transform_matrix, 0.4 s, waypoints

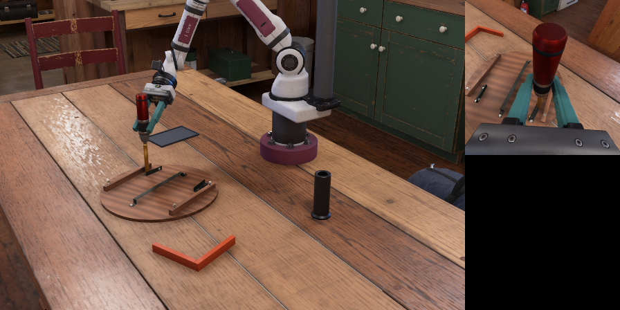R 422 -79 909, 66 53 -53, 62 -78 0, 30. Camera 964 1347 1509, -45 -79 -41, -86 50 -2
matrix: 0.415 0.622 0.663 0.422 0.333 -0.783 0.526 -0.079 0.847 0.002 -0.532 0.909; gripper: 0.030

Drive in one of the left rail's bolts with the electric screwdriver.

matrix: 0.414 0.624 0.663 0.423 0.329 -0.782 0.530 -0.077 0.849 -0.002 -0.529 0.905; gripper: 0.000
